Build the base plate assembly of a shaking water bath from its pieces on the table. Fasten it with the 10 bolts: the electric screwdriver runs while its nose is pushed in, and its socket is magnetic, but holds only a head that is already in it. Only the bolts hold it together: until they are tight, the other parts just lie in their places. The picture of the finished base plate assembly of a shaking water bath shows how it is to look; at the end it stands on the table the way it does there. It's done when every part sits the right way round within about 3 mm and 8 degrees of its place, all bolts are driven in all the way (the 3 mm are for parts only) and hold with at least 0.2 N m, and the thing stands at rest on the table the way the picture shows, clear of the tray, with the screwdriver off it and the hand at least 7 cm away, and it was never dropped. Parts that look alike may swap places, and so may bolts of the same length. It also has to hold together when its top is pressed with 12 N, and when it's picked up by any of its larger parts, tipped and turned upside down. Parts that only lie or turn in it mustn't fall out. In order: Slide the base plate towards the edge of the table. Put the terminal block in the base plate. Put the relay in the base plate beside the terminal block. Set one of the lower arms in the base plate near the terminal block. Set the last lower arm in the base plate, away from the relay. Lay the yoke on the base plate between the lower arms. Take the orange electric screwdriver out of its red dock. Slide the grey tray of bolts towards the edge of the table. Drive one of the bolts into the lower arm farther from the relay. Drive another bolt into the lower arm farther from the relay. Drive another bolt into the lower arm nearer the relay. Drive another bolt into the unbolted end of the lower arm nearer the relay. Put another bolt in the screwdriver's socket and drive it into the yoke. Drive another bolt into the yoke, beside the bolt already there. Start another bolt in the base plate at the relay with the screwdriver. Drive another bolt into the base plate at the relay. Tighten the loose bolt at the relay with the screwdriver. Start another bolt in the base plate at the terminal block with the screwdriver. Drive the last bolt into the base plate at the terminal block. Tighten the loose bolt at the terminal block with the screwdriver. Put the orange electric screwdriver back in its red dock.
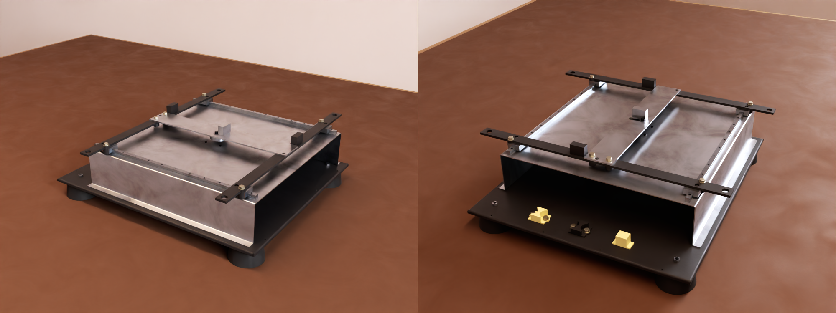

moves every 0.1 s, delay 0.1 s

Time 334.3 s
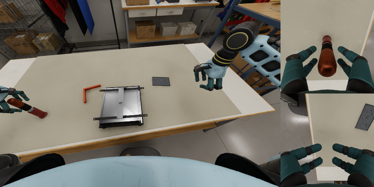C556 R576593321501600500484500599021t519481609i519519609m481519609r481481609e621559263 L335619309500600499513499401049t519533631i519467631m481467631r481535631e373556243 E500555

L501509499t500507501i500491501m500492501r500507501
L501505499t500515503i500480504
Lt500517503i500477504m500473506r500526505
Lt500506501i500489502m500487502r500512502
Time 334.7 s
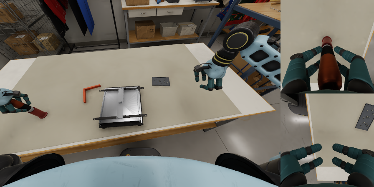C556 R576593321501600500484500599021t519481609i519519609m481519609r481481609e620559263 L335623309500600500513500401044t519531631i519471631m481474630r481527630e372557243 E500555

Lt500501500i500498500m500495501r500504501
L501498499t500498500i500502500
Lr500499500
Lm500501500
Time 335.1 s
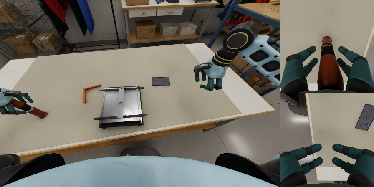C556 R576593321501600500484500599021t519481609i519519609m481519609r481481609e620559263 L335623309499600500513500401052t519534631i519465631m481466631r481534632e373557243 E500555

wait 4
L501501498
L501502498
L501504498
L502505499
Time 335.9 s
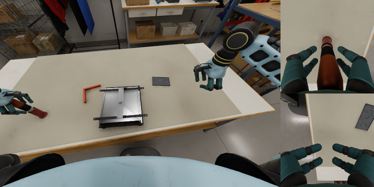C556 R576593321501600500484500599021t519481609i519519609m481519609r481481609e620559263 L335624309499600500513500401051t519533631i519466632m481467631r481533631e373557243 E500555

L502506499
L503505499
L501499499
hold
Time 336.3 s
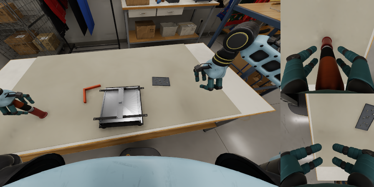C556 R576593321500600500484500599021t519481609i519519609m481519609r481481609e620559263 L335625309499600500513500401051t519533631i519466632m481467631r481533631e372557243 E500555

hold
hold
hold
hold
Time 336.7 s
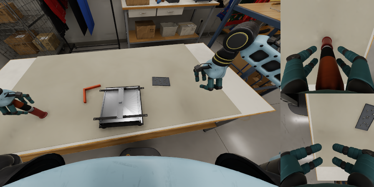C556 R576593321501600500484500599021t519481609i519519609m481519609r481481609e620559263 L335625309500600500513500401051t519533631i519466632m481467631r481533631e373557243 E500555

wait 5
Lt500495500i500505500m500505500r500495500
hold
Lt500495500i500505500m500505500r500495500
Lt500494500i500506500m500506500r500494500
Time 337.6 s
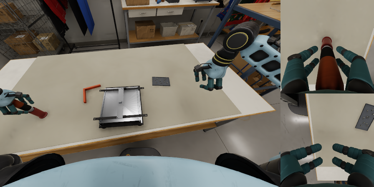C556 R576593321501600500484500599021t519481609i519519609m481519609r481481609e620559263 L335625309499600500513500401044t519529631i519470632m481470631r481530631e373557243 E500555

Lt500494500i500506500m500506500r500494500
Lt500494500i500506500m500506500r500494500
Lt500494500i500506500m500506500r500494500
Lt500494500i500506500m500506500r500494500
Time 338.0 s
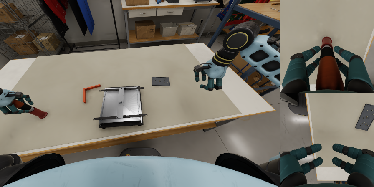C556 R576593321501600500484500599021t519481609i519519609m481519609r481481609e620559263 L335625309499600500513500401030t519523631i519476632m481477631r481524631e373557243 E500555

Lt500494500i500506500m500506500r500494500
Lt500494500i500506500m500506500r500494500
Lt500499500i500503500m500506500r500494500
Lt500500499i500501499m500506500r500494500
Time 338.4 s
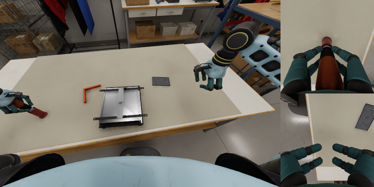C556 R576593321501600500484500599021t519481609i519519609m481519609r481481609e620559263 L335625309499600500513500401021t519518632i519481632m481484631r481517631e373557243 E500555

Lm500506500r500494500
Lm500506500r500494500
Lm500506500r500494500
Lm500506500r500494500
